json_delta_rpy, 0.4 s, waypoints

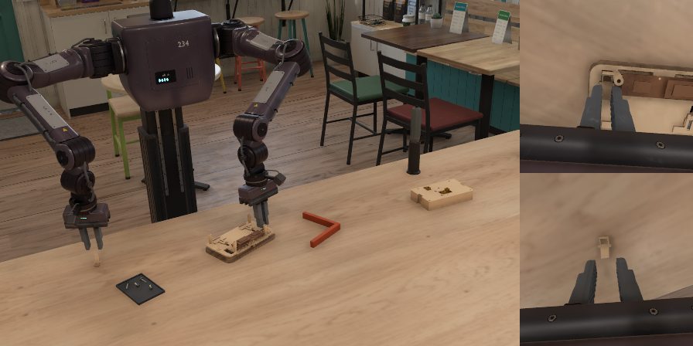R 440 -371 824, -13 5 -99, -41 -91 0, 23. L 535 92 809, 10 4 -99, 35 -94 0, 10. Base. Camera 1965 -524 1662, -84 36 -41, 42 91 -5

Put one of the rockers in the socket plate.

{"right": {"position": {"x": 0.0, "y": 0.1, "z": 0.1}}, "left": {"position": {"x": 0.0, "y": 0.1, "z": -7.0}, "grip": 0.00}}
